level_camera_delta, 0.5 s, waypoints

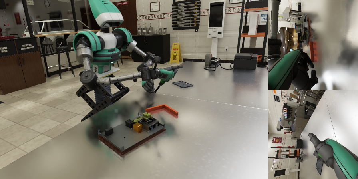R 213 266 1159, 39 -19 90, 83 50 -26, 0, tips 66 95 80, 22 46 77, 5 44 77, -11 42 75, -29 45 75. L 101 440 1197, 61 70 -37, 44 9 90, 0, tips 18 -37 107, 18 -58 108, 6 -44 70, -10 -40 66, -22 -40 57. Base. Camera 484, -2 32 95, 100 6 0

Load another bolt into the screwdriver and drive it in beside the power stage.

R466439414486518491500t498501500i500500497m500501496r500500497l500500499 L575448567484456541502t500502500i500499500m500500503r500500501l501501503 B500500500
